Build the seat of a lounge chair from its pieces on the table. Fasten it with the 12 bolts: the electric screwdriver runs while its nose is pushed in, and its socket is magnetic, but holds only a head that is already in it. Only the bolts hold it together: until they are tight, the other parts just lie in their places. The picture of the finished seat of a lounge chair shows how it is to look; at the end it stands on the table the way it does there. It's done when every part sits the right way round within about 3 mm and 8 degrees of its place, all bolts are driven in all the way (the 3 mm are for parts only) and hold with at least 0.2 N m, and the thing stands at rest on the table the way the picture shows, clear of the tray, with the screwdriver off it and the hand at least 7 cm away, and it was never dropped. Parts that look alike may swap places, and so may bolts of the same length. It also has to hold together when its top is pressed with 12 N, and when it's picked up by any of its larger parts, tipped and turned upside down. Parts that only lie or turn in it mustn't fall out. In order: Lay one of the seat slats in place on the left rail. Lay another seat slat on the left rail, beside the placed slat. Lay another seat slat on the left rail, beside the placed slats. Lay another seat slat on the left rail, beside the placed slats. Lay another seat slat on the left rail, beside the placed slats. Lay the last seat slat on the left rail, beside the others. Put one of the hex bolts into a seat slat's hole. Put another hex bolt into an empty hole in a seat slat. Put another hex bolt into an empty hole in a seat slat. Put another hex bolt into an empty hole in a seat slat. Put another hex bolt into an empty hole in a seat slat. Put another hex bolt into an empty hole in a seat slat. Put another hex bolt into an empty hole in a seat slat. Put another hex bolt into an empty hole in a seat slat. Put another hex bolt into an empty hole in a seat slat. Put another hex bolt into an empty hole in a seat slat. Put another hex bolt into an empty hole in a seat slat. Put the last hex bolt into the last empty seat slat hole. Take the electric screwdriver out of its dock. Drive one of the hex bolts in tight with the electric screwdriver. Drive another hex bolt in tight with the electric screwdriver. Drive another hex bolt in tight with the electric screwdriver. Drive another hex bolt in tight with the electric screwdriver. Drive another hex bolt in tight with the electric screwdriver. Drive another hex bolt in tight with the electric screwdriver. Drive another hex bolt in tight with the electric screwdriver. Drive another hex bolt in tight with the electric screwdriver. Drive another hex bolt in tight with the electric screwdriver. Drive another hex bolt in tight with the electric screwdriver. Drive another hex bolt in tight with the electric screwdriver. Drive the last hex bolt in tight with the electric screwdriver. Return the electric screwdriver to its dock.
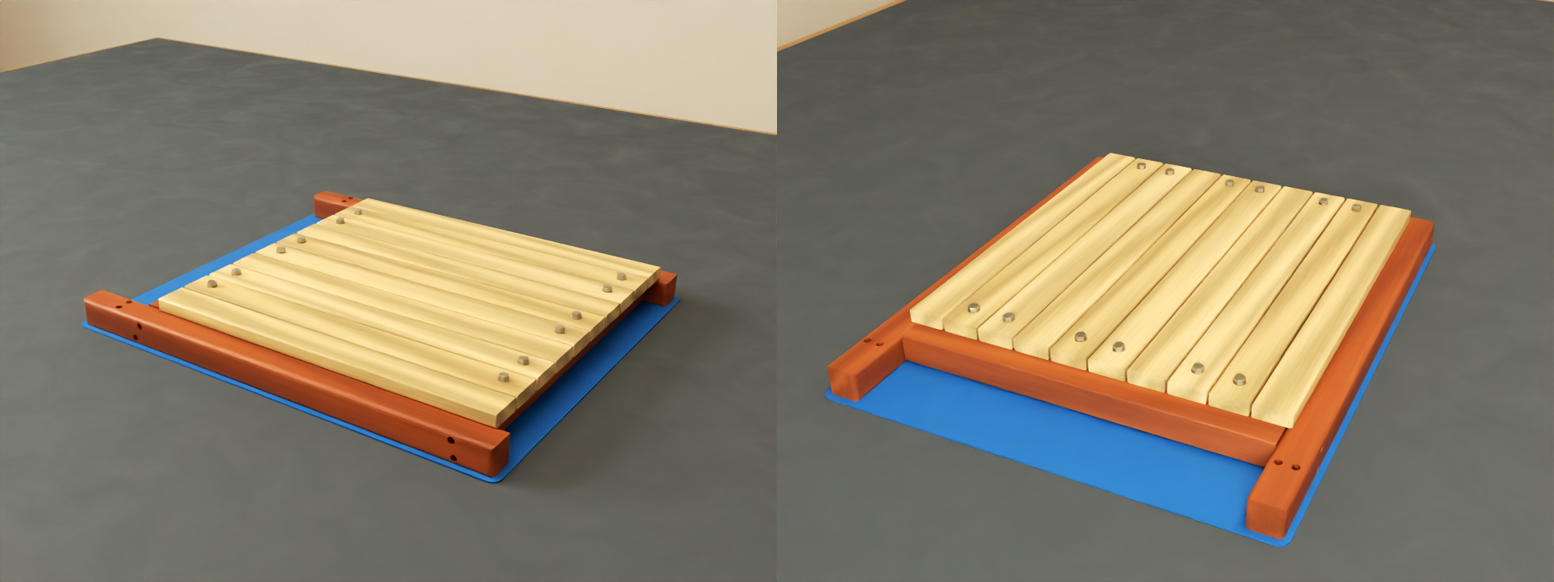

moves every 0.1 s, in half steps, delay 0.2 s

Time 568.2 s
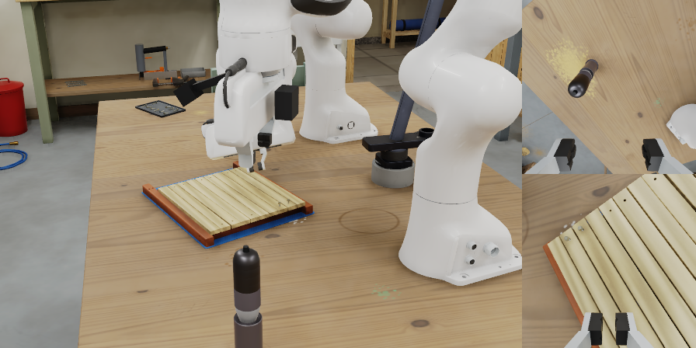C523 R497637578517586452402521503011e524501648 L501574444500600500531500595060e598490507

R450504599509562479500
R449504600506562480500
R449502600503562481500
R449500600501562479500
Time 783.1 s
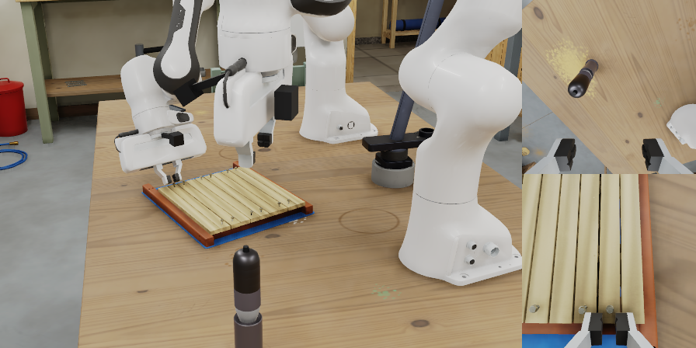C523 R451645579530584454416500445011e486519665 L501574444500600500531500595060e598490507

R502476504500500500540 L494530472500532500500
R501462510502500501540 L491548456500550500500
R502446525505500503540 L488562445500564500500
R507438548508500505535 L488568445499568502500
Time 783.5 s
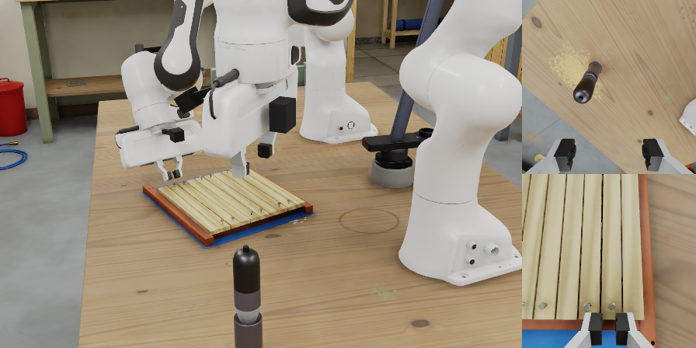C523 R451641580530584454416500445018e487517665 L500578440500600500547500588060e595490505

R510432566510500507500 L492564454499558502500
R512432580511500505500 L494554470499540502500
R512432584511500505500 L495540485497522501500
R512434584511500505500 L499528494
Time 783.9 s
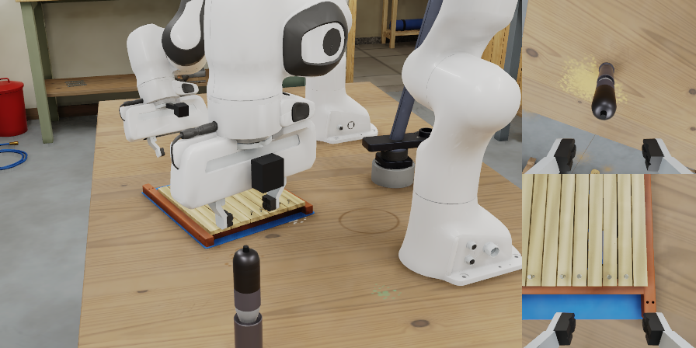C523 R453628590526587459416499446060e499506669 L497592430500600500581500559060e583489498

R512434584511498505500 L498516499
R513436587511498505500
R513436587511500505500
R513436587511500505500
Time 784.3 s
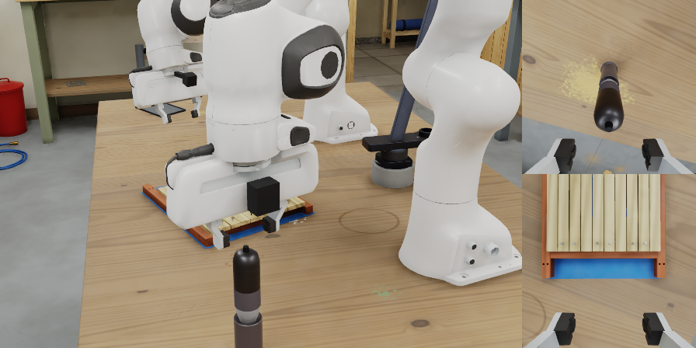C523 R455615608522591465416499446060e519494673 L497597428500600499584501554060e578490497

R512434584511498505500
R515436584511498505500
R515446572509500504500
R513462554508500503500
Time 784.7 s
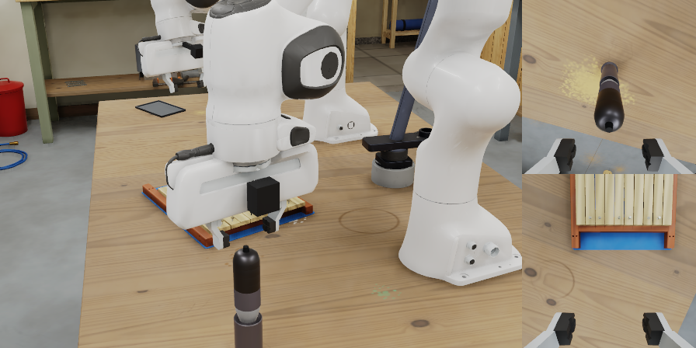C523 R458601625518594472416499445060e541490673 L497597428499600499584501554060e578490497

R508478532
hold
R501498503
hold
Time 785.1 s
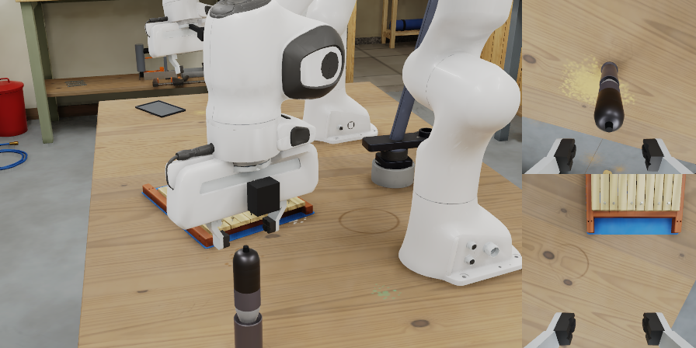C523 R460594635515596476416500445060e555490673 L497597428499600499584501554060e578490497

hold
R500500500
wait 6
L500502500
L501510503
L499520504
L499538504
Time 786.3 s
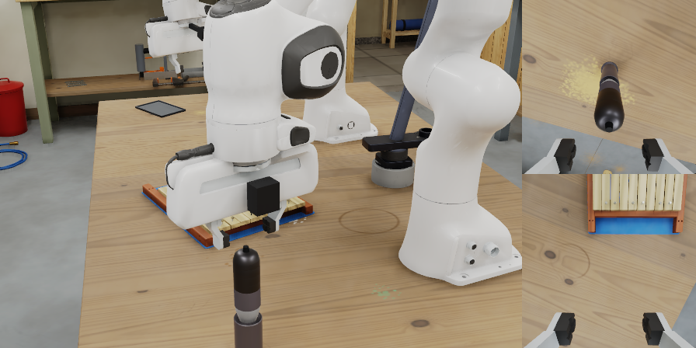C523 R460594635516596476416500445060e555490673 L497597428499600499584501554060e578490497

L499550502
L499552502
L498542499
L500526500
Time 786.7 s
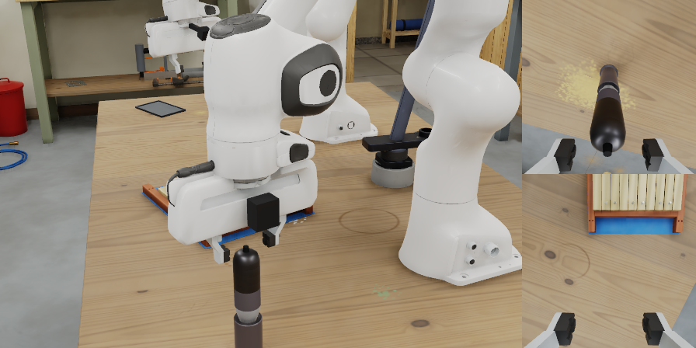C523 R460594635516596476416500445060e555490673 L497604429500600499584501554060e573491496

L500512500
L500504500
hold
hold
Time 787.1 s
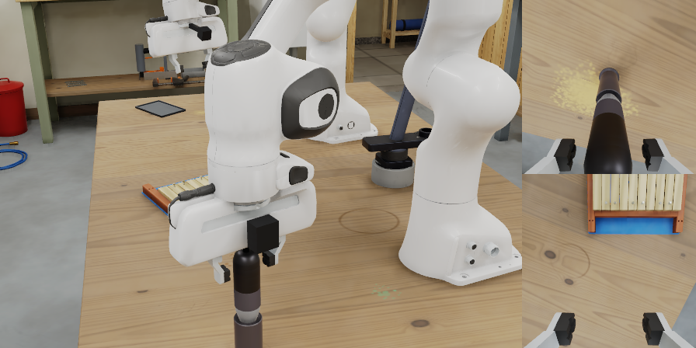C523 R460594635516596476416500445060e555490673 L497610429499600499584501554060e569491494

L500498500500500500460
L500498500500500500460
L500500500500500500460
L500500500500500500460
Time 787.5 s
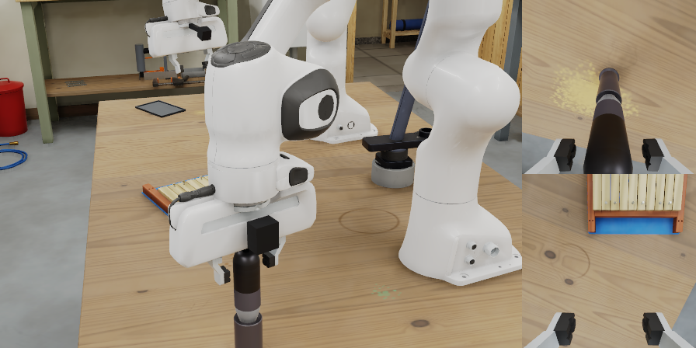C523 R460594635516596476416500445060e555490673 L497610429500600499584501554057e568492494

L500500500500500500464
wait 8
R498500511502500501500 L500488500
R495498526505500503500 L500474500
R489496546508500505500 L501448498
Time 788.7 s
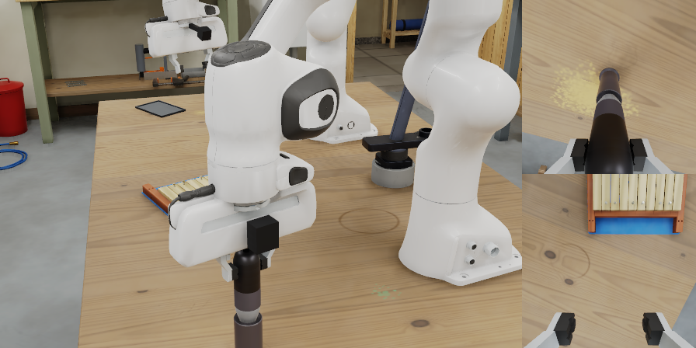C523 R460594635516596476416500445060e555490673 L497610429499600499584501554036e568492494

R486494562510500507500 L501428498
R484494576512500508500 L498414499
R484492576512500508500 L496414499
R488494559510500507500 L497418498
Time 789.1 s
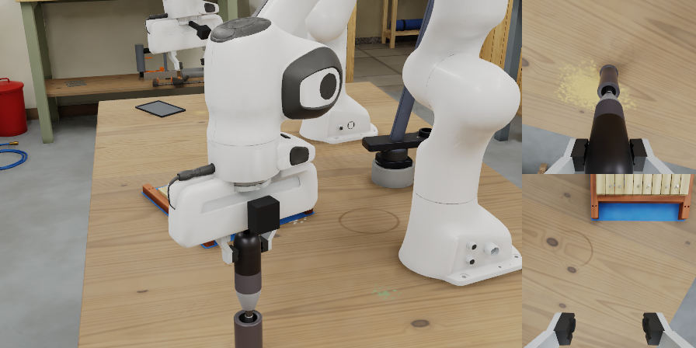C523 R458593644513597481416500445060e557490673 L497601429500600499584501554036e575490496

R492496538507502504500 L497420501
R495498518 L498432525
R497500508502500501500 L497446553
L491468580
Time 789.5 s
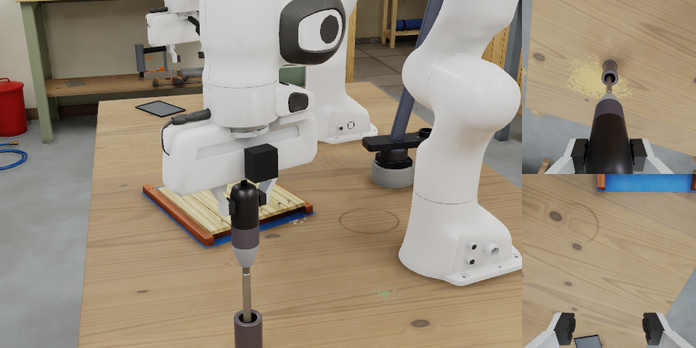C523 R455592656508599487416500445060e559491673 L497584429500600499584501554036e584489499

R501500498 L490488596
L486502606
L486506603
L483508603
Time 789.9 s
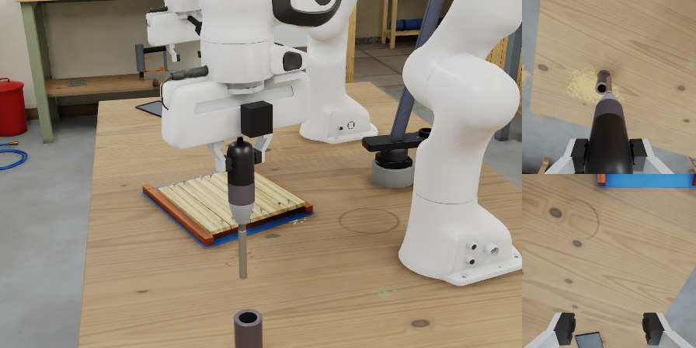C523 R455592657508599488416500445060e559491673 L495577444499600499584501555036e594490503

L483510603
L482512605
L483512606
L483510606
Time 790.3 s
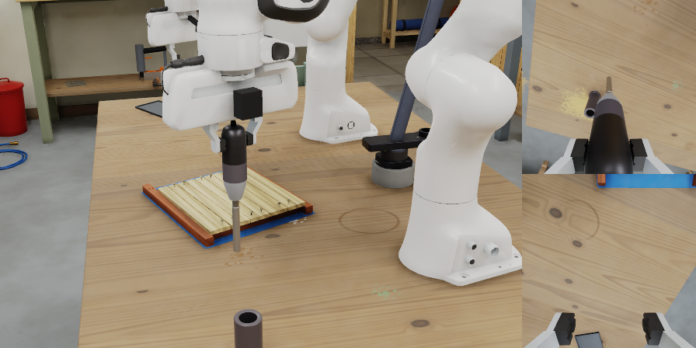C523 R455592657508599488416500445060e559491673 L492579465499600499584501555036e599490506

L484508604
L486510603
L488510602
L487510601
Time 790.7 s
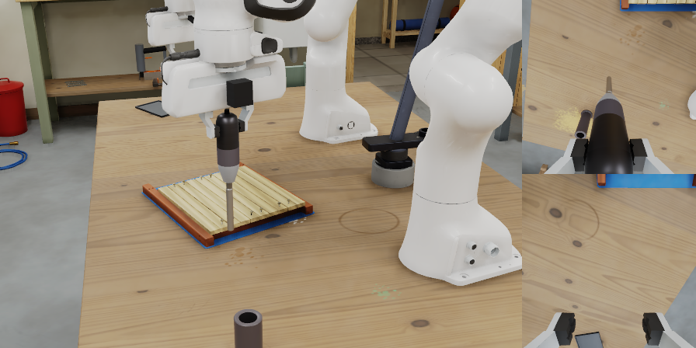C523 R455592657508599488416500445060e559491673 L488582487499600499584501555036e600490507

L484510602
L483514603
L483518603
L485526596
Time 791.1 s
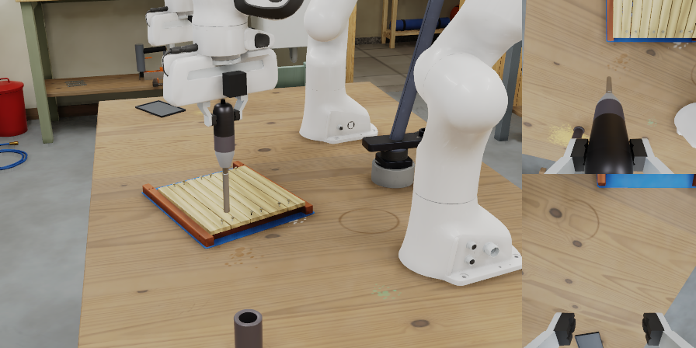C523 R455592657508599488416500445060e559491673 L485584508499600499584501555036e598490508

L489530583
L493532555
L494530527
L495524508
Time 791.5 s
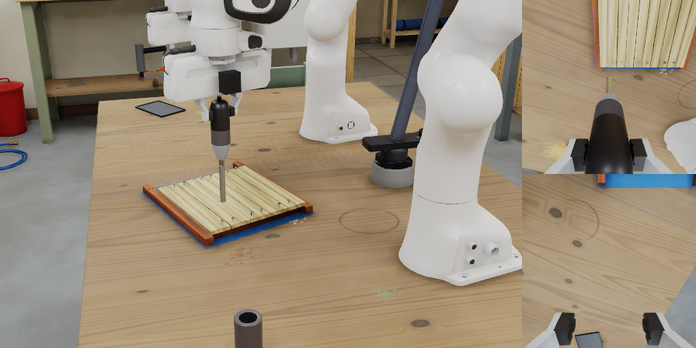C523 R455592657508599488416500445060e559491673 L483590528499600499584501555036e590489510

L496516502
L497506501502500501500
hold
hold
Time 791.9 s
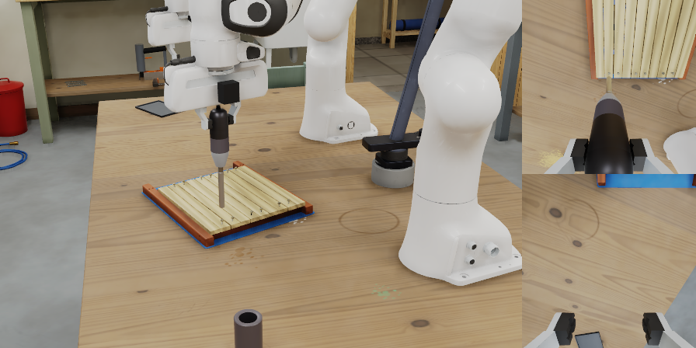C523 R455592657508599488416500445060e559491673 L482595532499600499584501554036e586489511

hold
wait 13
L502502501
L501506503
L501508503
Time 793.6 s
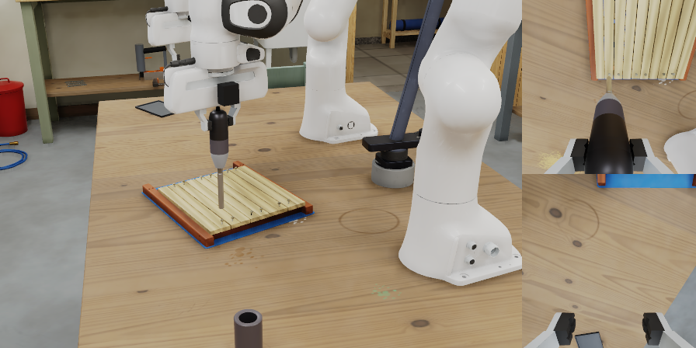C523 R455592657508599488416500445060e559491673 L482595532499600500584501554036e585489511

L500506500
L500504500
L500504500
L500506500
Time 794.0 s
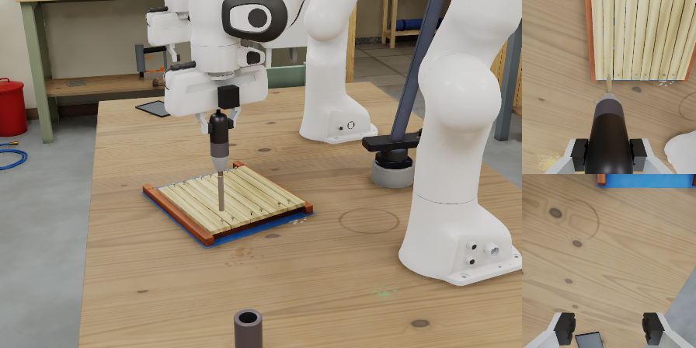C523 R455592657508599488416500445060e559491673 L482597532499600500584501554036e584489511

L500506500
L500504500
L500504500
L500506500
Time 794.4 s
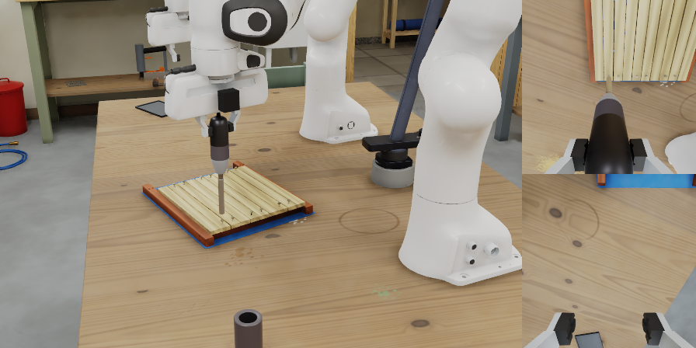C523 R455592657508599488416500445060e559491673 L482599532499600500584501554036e583489511

L502506501
hold
L500498500
L498498499
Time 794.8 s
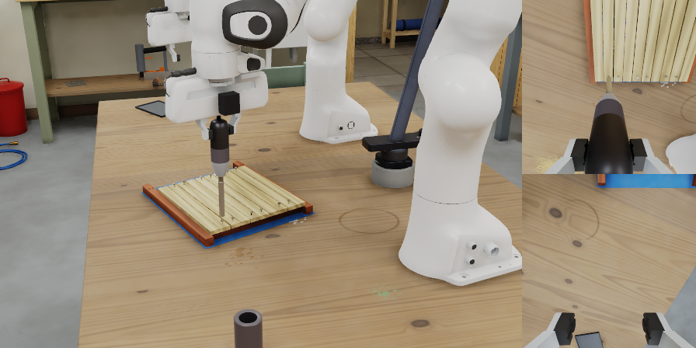C523 R455592657508599488416500445060e559491673 L482600532499600500584501554036e582489511

hold
L501500498
L501500498
hold
hold
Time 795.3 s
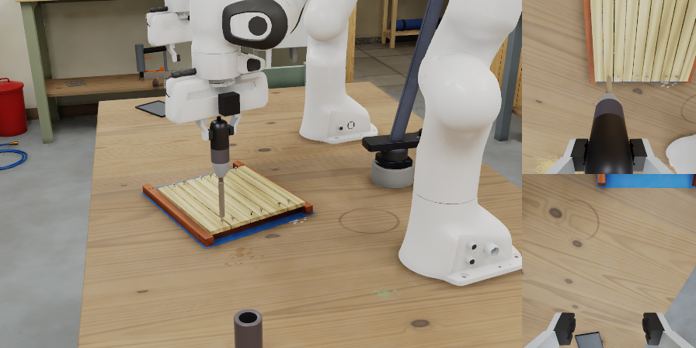C523 R455592657508599488416500445060e559491673 L482600532499600500584501554036e582489511

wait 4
L497502501
L497504501
L500504500
L500500500
hold
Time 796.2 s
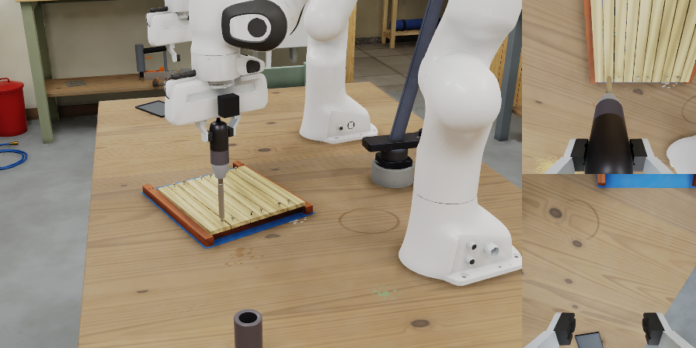C523 R455592657508599488416500445060e559491673 L482601532499600500584501554036e581489511

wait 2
L500500500
L500504500
L500506500
L500504500
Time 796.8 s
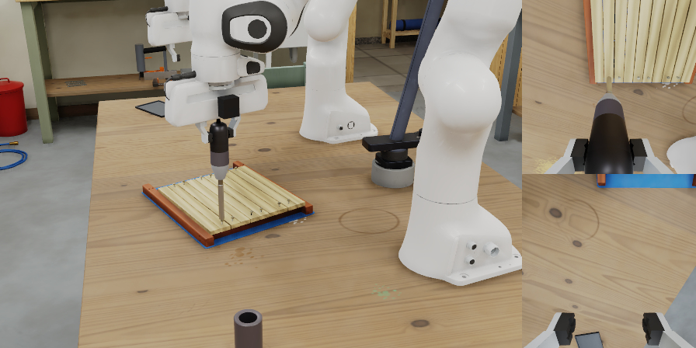C523 R455592657508599488416500445060e559491673 L481601532499600500584501554036e581489511

L500504500
L500504500
L500504500
L500506500
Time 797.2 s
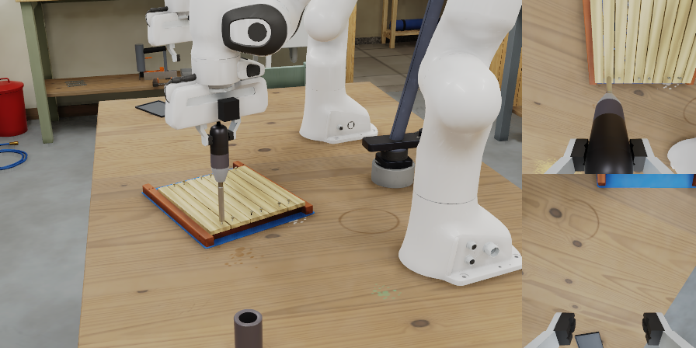C523 R455592657508599488416500445060e559491673 L482603532499600500584501554036e580489512

hold
L500506500
hold
L502506501
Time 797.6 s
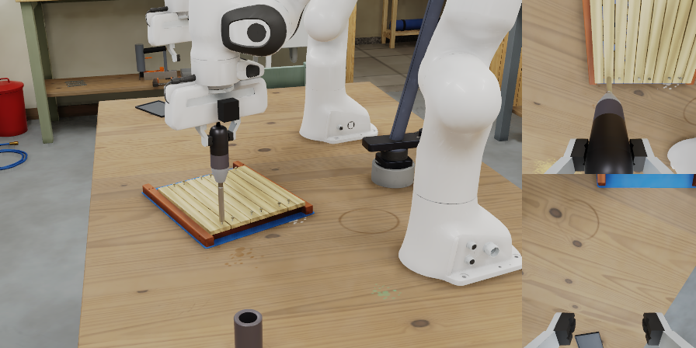C523 R455592657508599488416500445060e559491673 L481603532499600500584501554036e580489512

L502506501
hold
L501506498
hold
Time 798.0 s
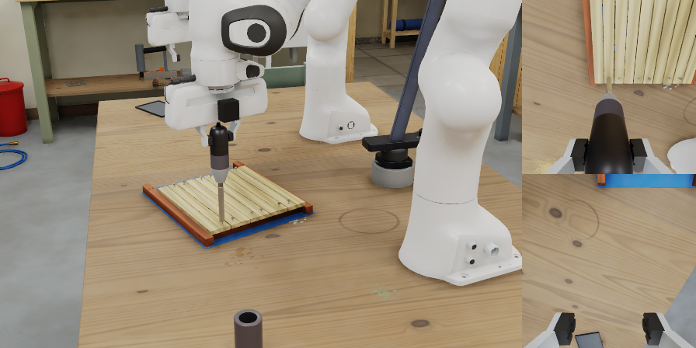C523 R455592657508599488416500445060e559491673 L481603532499600500584501554036e580489512

L500508500
hold
hold
hold
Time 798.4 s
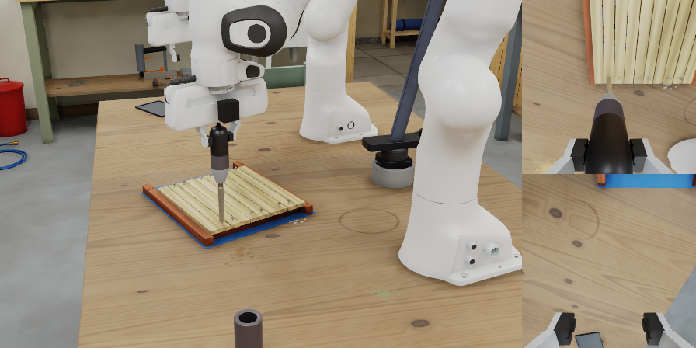C523 R455592657508599488416500445060e559491673 L481603532499600500584501554036e580489512

hold
hold
hold
hold
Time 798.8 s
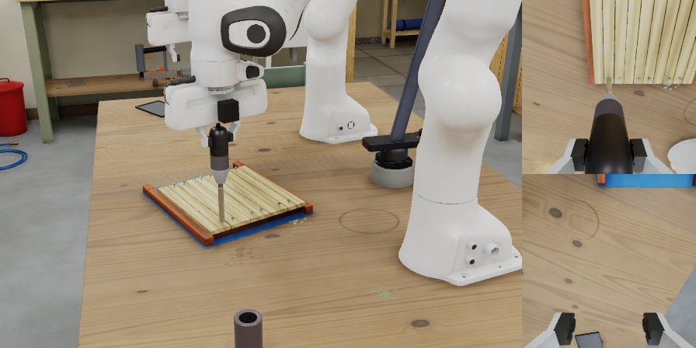C523 R455592657508599488416500445060e559491673 L481603532499600500584501554036e579489512

hold
hold
hold
L501506498
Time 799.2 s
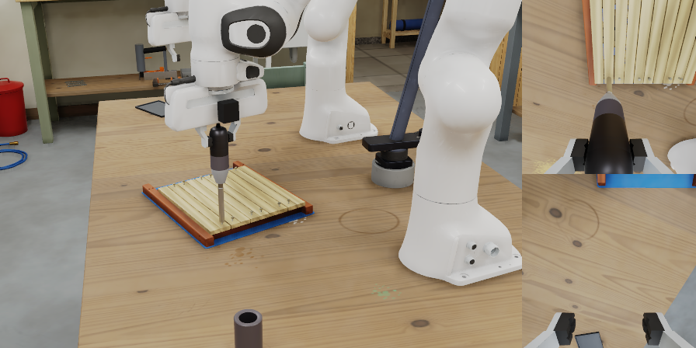C523 R455592657508599488416500445060e559491673 L481603532499600500584501554036e579489512

hold
hold
L502506501
L502508501
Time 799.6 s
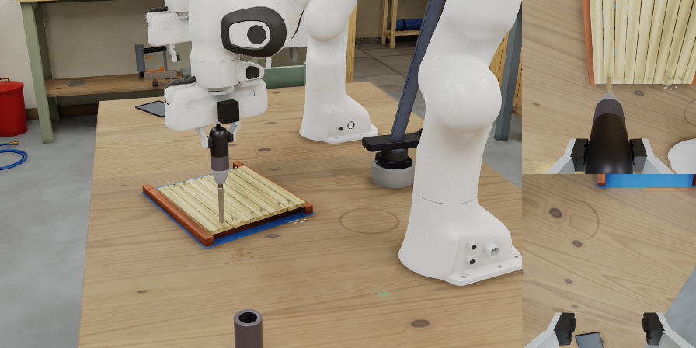C523 R455592657508599488416500445060e559491673 L481604532499600500584501554036e579489512

hold
L500508500
hold
hold
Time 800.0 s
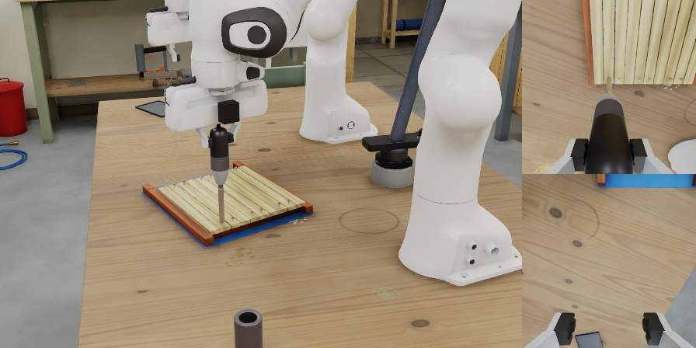C523 R455592657508599488416500445060e559491673 L481604532499600500584501554036e579489512

hold
hold
hold
hold
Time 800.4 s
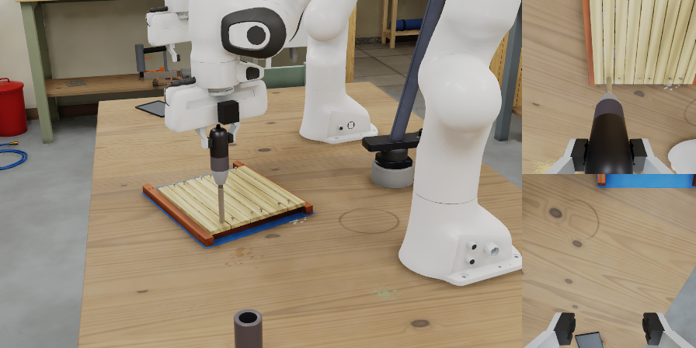C523 R455592657508599488416500445060e559491673 L481604532499600500584501554036e579489512

L501508498
hold
L502508501
L502508501
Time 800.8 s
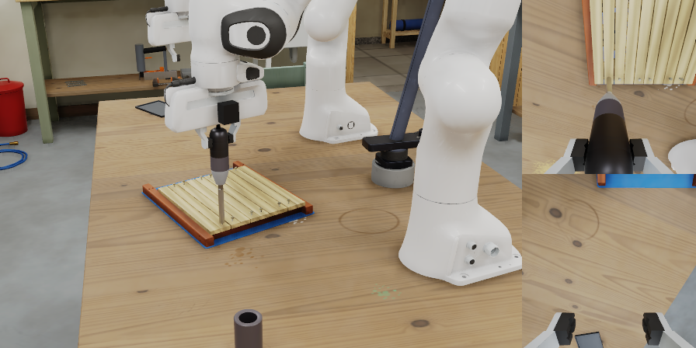C523 R455592657508599488416500445060e559491673 L481604532499600500584501554036e579489512

hold
L501510498
hold
hold
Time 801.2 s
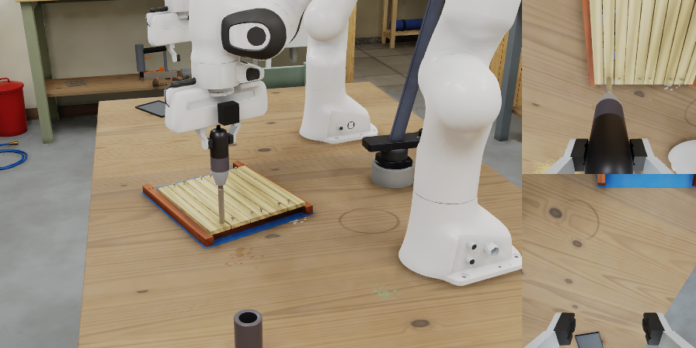C523 R455592657508599488416500445060e559491673 L481604532499600500584501554036e579489512

hold
hold
hold
hold
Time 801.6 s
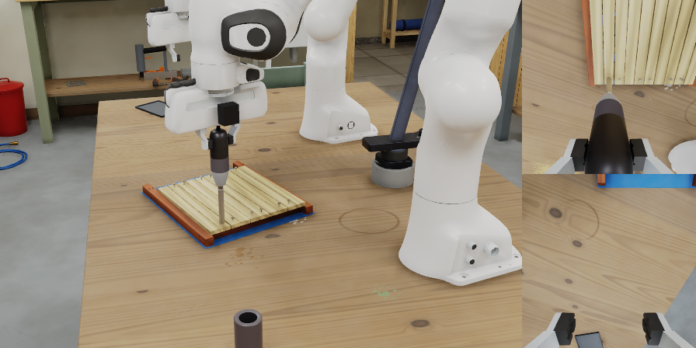C523 R455592657508599488416500445060e559491673 L481605532499600500584501554036e578489512

L502510501
hold
hold
hold
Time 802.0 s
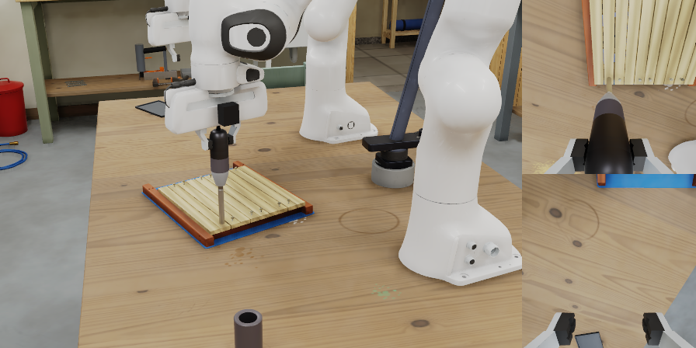C523 R455592657508599488416500445060e559491673 L481605532499600500584501554036e578489512

hold
L501510498
hold
hold
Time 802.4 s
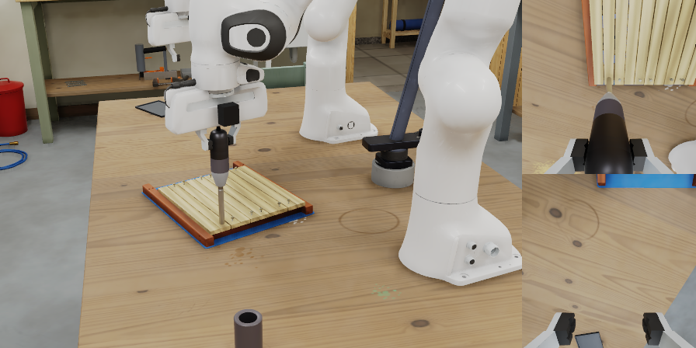C523 R455592657508599488416500445060e559491673 L481605532499600500584501554036e578489512

hold
hold
hold
hold
